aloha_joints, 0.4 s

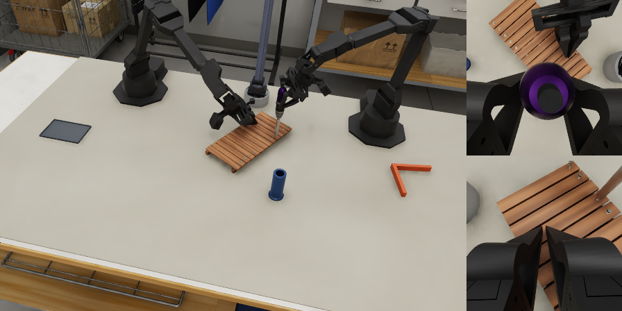R joints 63 26 102 54 42 -95, 183 21 35, -32 56 -77, 86 50 0, 4. L joints 63 -6 113 7 48 -16, 225 105 161, 11 -42 -90, -97 -26 0, 29. Camera 1261 138 887, -72 -12 -69, -21 98 4
[1.098, -0.109, 1.979, 0.126, 0.834, -0.278, 0.44, 1.107, 0.447, 1.774, 0.935, 0.733, -1.652, 0.06]

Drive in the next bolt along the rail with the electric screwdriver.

[1.094, -0.109, 1.979, 0.136, 0.836, -0.292, 0.38, 1.107, 0.447, 1.774, 0.935, 0.733, -1.652, 0.06]
